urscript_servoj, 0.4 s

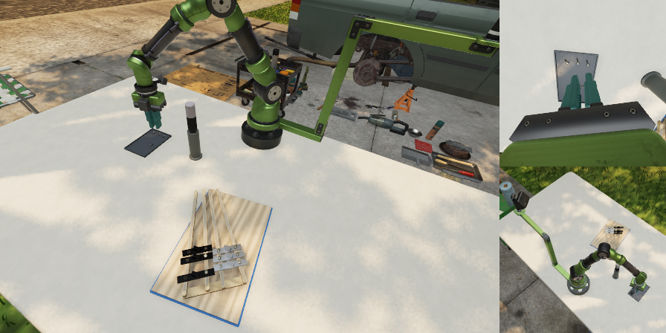R joints 35 29 -24 106 1 57 -101, 240 -333 70, 0 0 -100, -33 94 0, 13. Camera 721 275 562, -66 -29 -69, -47 88 8
servoj([0.6038, 0.5094, -0.4274, 1.8480, 0.0165, 0.9872, -1.7711])
rq_move(220)

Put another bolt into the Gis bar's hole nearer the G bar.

servoj([0.6570, 0.5723, -0.3960, 1.8458, 0.0571, 0.9098, -1.8329])
